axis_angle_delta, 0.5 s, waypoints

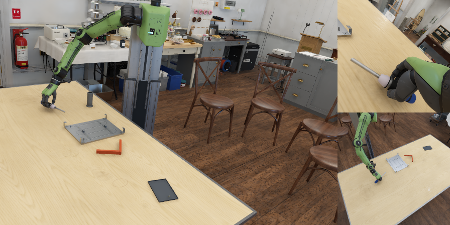R 123 -624 802, -2 2 -100, 75 -66 -2, 26, tips 15 27 124, 24 68 126, 7 68 125, -10 43 56. Base. Camera 2023 -376 1657, -88 26 -40, 21 97 15

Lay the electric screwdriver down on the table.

position: 0.1 0.2 -2.2; rotation: -0.46 -0.75 -0.47 1.8; gripper: 1.1; thumb: 0.3 3.0 -1.1; index: -0.2 -1.5 -0.5; middle: -0.1 -1.5 -0.6; ring: 0.0 0.0 0.0
base: 0.0 0.0 0.0
